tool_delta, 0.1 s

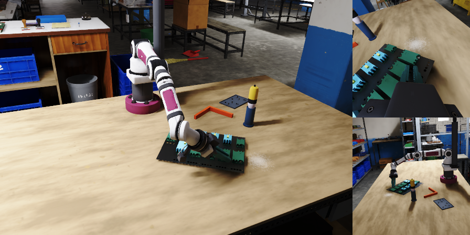R 190 588 818, 69 63 35, 23 26 -94, 10. Camera 621, 1 47 88, 100 -2 0

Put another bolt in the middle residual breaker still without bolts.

R504498497500500500500
